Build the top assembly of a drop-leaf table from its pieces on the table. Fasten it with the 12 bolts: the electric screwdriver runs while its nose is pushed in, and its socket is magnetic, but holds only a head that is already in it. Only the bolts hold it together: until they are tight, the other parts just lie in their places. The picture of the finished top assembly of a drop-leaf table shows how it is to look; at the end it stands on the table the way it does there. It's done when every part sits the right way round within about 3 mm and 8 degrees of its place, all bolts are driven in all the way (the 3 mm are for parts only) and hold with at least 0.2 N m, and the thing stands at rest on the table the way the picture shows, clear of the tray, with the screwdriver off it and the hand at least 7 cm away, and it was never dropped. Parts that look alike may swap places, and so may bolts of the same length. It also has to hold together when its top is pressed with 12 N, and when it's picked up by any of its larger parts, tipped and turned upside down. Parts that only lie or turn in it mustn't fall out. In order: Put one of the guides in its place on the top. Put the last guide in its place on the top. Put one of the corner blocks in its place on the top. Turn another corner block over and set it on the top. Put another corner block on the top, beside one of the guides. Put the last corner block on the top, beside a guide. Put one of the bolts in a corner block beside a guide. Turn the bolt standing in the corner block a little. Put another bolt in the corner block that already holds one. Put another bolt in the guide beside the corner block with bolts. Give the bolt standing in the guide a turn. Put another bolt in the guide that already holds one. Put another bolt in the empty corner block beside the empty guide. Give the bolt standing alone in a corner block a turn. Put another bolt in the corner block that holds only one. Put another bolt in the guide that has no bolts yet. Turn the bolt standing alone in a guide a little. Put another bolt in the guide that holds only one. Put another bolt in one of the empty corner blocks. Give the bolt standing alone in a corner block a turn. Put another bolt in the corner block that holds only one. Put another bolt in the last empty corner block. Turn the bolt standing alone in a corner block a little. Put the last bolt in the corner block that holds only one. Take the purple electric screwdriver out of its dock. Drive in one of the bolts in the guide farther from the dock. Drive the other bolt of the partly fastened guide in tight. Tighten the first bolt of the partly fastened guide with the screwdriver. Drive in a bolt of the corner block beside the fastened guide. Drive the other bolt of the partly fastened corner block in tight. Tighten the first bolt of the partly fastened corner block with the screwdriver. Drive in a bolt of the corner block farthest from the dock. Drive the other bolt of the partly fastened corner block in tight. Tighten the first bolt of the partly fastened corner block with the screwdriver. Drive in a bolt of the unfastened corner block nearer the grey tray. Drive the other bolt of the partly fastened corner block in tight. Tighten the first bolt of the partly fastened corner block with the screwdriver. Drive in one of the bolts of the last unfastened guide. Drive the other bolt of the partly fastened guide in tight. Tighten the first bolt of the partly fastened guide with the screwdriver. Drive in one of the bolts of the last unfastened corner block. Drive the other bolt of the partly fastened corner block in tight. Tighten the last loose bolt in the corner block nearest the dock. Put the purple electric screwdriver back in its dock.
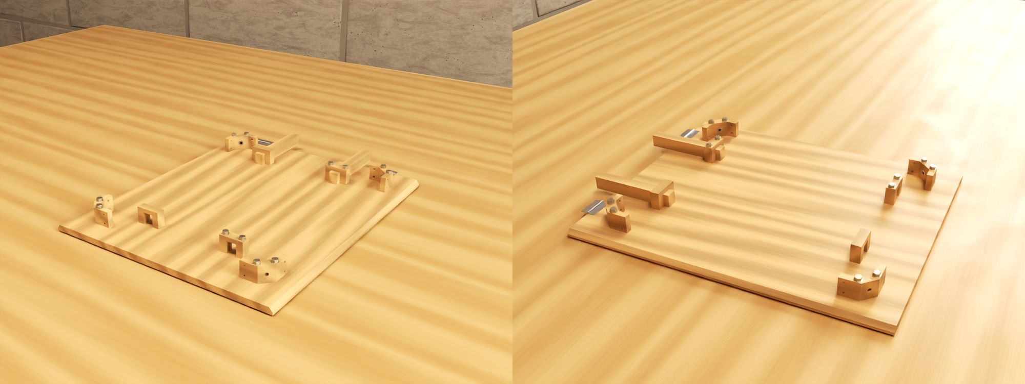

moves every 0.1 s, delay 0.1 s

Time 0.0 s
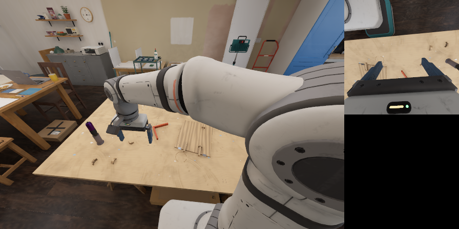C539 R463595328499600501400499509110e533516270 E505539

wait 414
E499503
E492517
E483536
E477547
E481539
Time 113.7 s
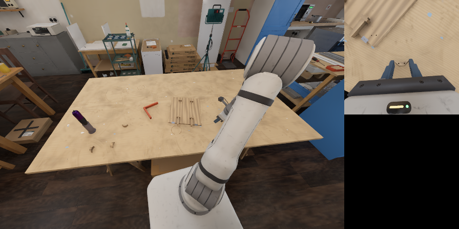C547 R580655382483595528576494565039e557526318 E486548

R450497510514501515500
R451497510514501515500
R454499509513501514500
R460503507511501512500
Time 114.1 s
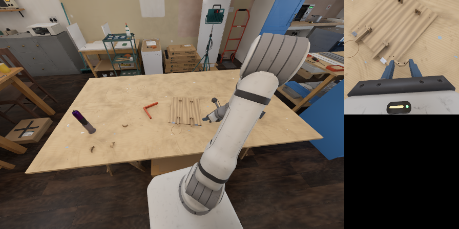C547 R557653387465581547578497562039e554526319 E486548

R471508505508500509500
R484513503505500505500
R493513501502500503500
hold
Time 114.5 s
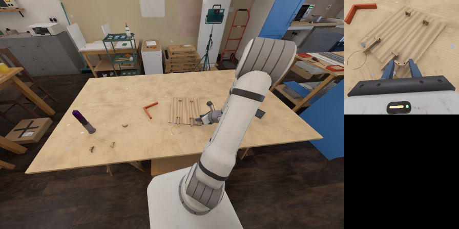C547 R547657388457572555579499562039e555529324 E486548

R499502500
hold
R500500500
hold
hold
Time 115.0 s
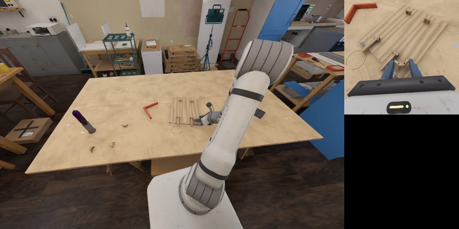C547 R547658388457572555579500562039e556530326 E486548

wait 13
R500501499
R501505497
R502509496500499500500
R502509497
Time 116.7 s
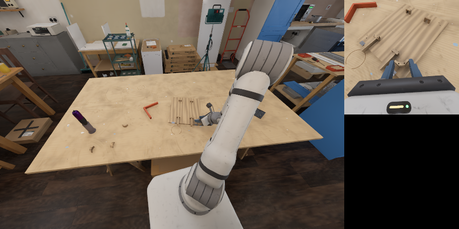C547 R547659388457572555579500562039e557531327 E486548

R501506499
R500503500
hold
hold
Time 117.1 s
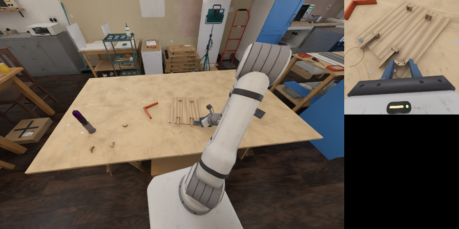C547 R547662387456572554578500563039e558532328 E486548

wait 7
R500499500500500500514
R500499500500500500508
hold
hold
hold
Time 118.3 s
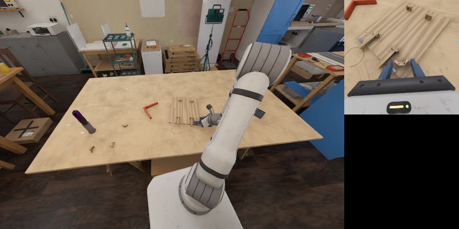C547 R547662387456572554578500563049e558532328 E486548

hold
hold
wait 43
R500498500
R499489500
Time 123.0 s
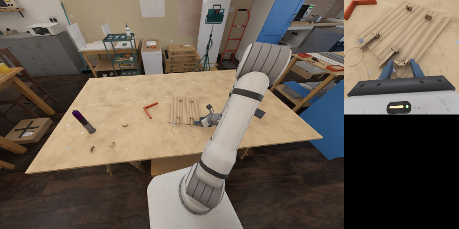C547 R547662387456572554578500563047e558532328 E486548

R495480499500499500505
R482475494498497500500
R466478489496495500500
R453486485494493500500
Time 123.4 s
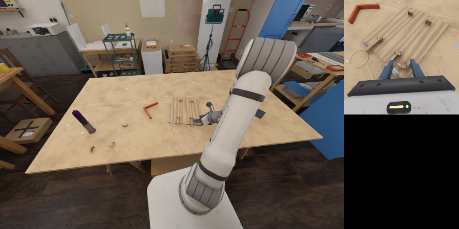C547 R544655386455572553577501564047e554528323 E486548

R447495482493491501500
R445499482494490501500
R444500481494489500500
R443499480495488499500
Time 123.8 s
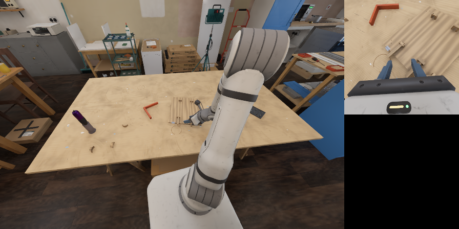C547 R524652380450576541569507572052e542523319 E486548

R444499480496488499500
R445498480496487499500
R445498480497487498500
R445499481498486498500
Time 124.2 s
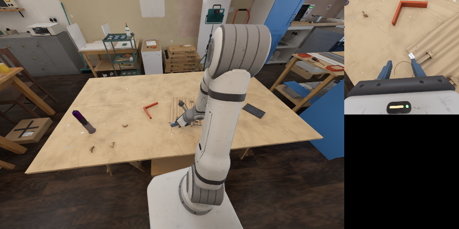C547 R501651372445579528557511582052e531521317 E486548

R444499481498486498500
R445499482498487498500
R445499482499487498500
R445499483500487499500
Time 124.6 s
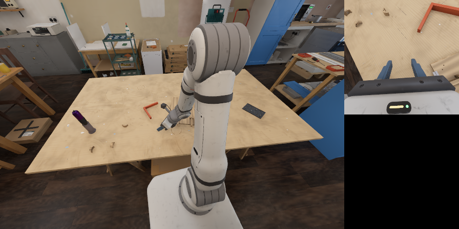C547 R478651364445582515541511591052e520520314 E486548

R445499483500487499500
R445499484501488499500
R445499484501489499500
R445500484501489500500
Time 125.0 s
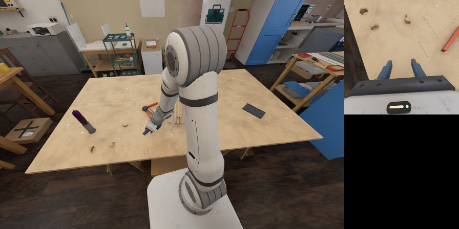C547 R456651357445583505525510596052e510521313 E486548

R446500483502490500500
R446499483502491501500
R445498483502492501500
R444498484502493501500
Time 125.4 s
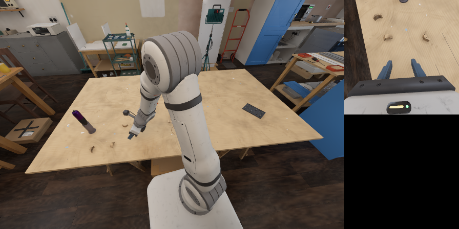C547 R434651350445584500511508599052e499524312 E486548

R444498484502494502500
R444498483503494502500
R444498484503495502500
R444498484502496503500
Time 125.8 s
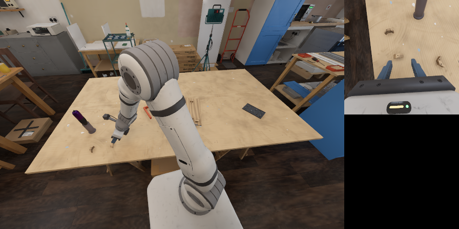C547 R411650343444583497502504600052e488527309 E486548

R445498484502497504500
R445498485502497504500
R449501486502498504500
R461509489501498503500
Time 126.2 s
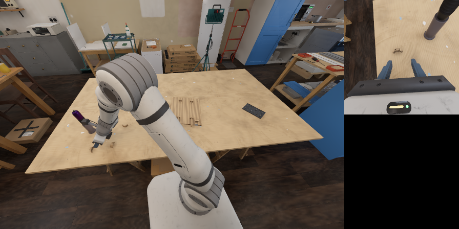C547 R388650336441581497496501600052e476533307 E486548

R474517493501499502500
R487519498
R496517500
R500509500500500501500
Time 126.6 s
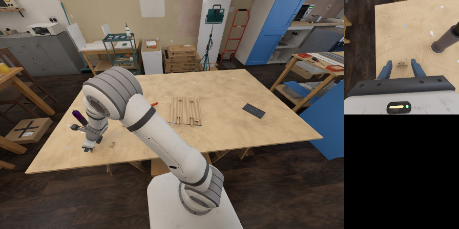C547 R377655332440580497495500600052e468539307 E486548

R501503500
hold
hold
hold
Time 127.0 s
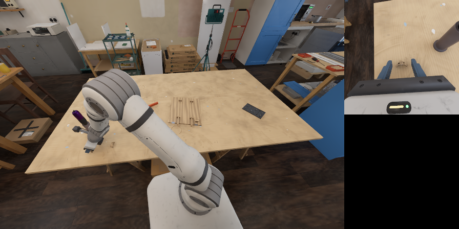C547 R377658332439579497495500600052e466541308 E486548

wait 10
R500501500
R501505500
R501510499
R501512499501499501500
R501511499
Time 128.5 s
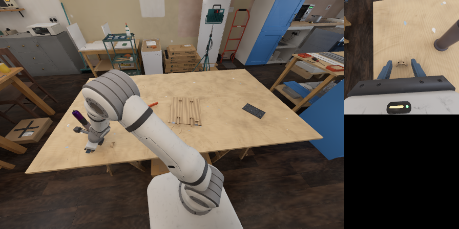C547 R377659332439579497495500600052e466542308 E486548

R501509499
R501509499
hold
R500502500
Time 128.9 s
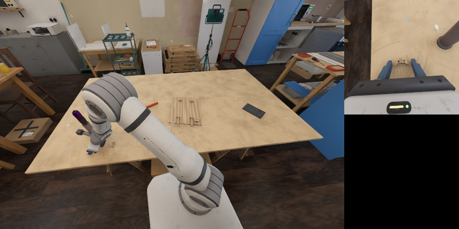C547 R377663332438579497494499600052e464544309 E486548

hold
R500500500500500500483
hold
hold
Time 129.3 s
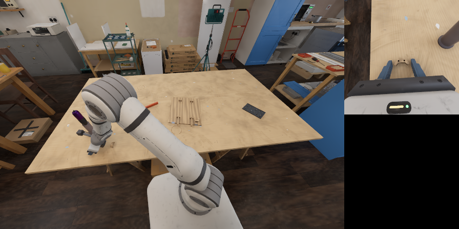C547 R377665332438579497494499600046e463544309 E486548

hold
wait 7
R500495500
R500488501
R506484504497498500500
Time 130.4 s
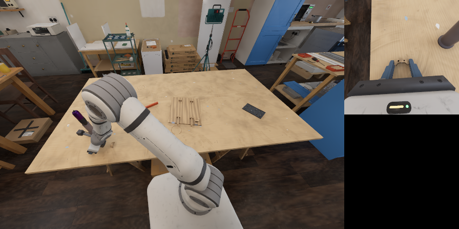C547 R377664332438579497494499600039e464544309 E486548

R515487509492496500500
R525492514487493497500
R531495517484490493500
R536497518484488488500
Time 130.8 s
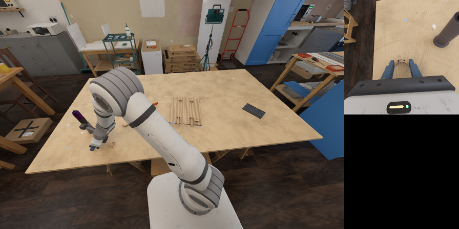C547 R381659334438578490490505599039e469541313 E486548

R540500518486487482500
R542500519490487477500
R542501520495488473500
R540500521500489470500
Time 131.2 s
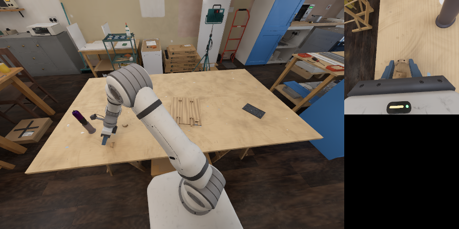C547 R395658341457583464478529593039e472544323 E486548

R537500520504491469500
R534500519507492469500
R531499518510493470500
R529498517512494470500
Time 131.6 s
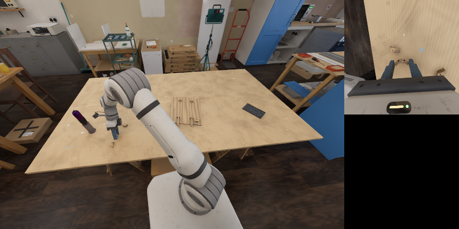C547 R412658350499592461479537590039e469549325 E486548

R527497517514495471500
R526497516515496472500
R524497516517497473500
R523496515517497474500
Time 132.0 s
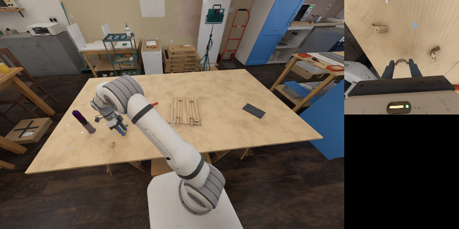C547 R424658357539590478486529595039e463554324 E486548

R520495514517497475500
R517497512516497479500
R513502510514497483500
R509508507510497488500
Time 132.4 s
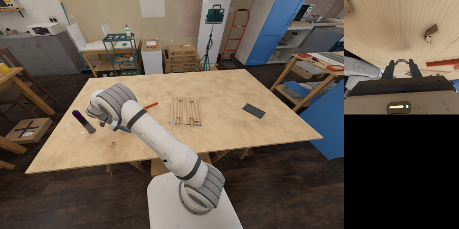C547 R434656364570571501490508599039e457560323 E486548

R504515503505498493500
R502515501502499497500
hold
hold
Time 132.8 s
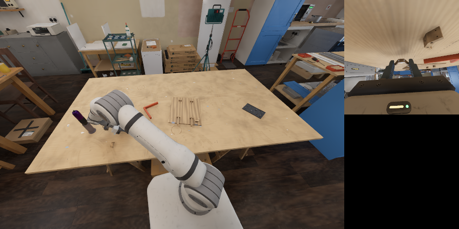C547 R436661366578561510488500599039e453566323 E486548

hold
hold
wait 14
R500502500
R500507500500500501500
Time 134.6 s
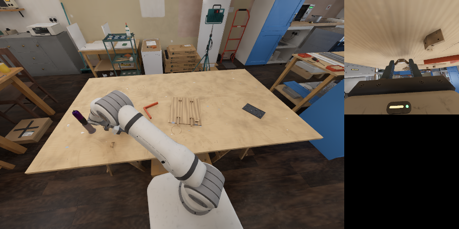C547 R436661366578562510488500599039e453566323 E486548

R499509500
R500508499
R500505499
hold
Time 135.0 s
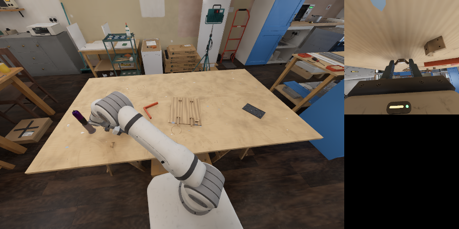C547 R436664366578562510488500599039e452568323 E486548

R500501500
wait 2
R500501500500500500514
R500501500500500500508
hold
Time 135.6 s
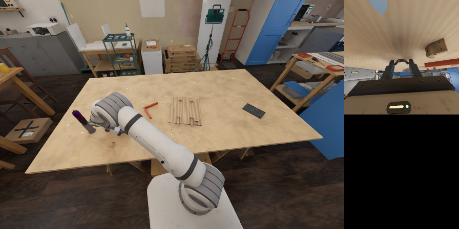C547 R436665366578562510488500599039e452568323 E486548

hold
hold
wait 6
R500496500
R500487500
